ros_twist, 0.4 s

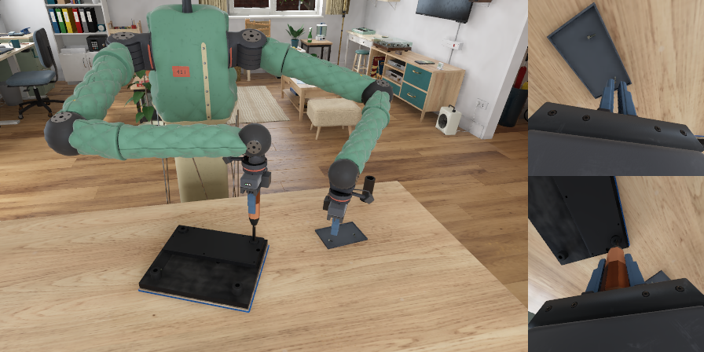R 737 149 181, -1 -1 -100, -90 44 0, 31. L 742 411 55, 0 0 -100, 85 -53 0, 9. Base. Camera 1530 20 758, -84 17 -51, 19 98 1

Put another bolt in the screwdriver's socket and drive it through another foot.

right_twist: {linear: {x: -0.002, y: 0.001, z: -0.002}, angular: {x: 0.00, y: 0.00, z: 0.00}}
right_gripper: {position: 0.000}
left_twist: {linear: {x: 0.000, y: 0.000, z: 0.000}, angular: {x: 0.00, y: 0.00, z: 0.00}}
left_gripper: {position: 0.009}
cmd_vel: {linear: {x: 0.000, y: 0.000}, angular: {z: 0.000}}
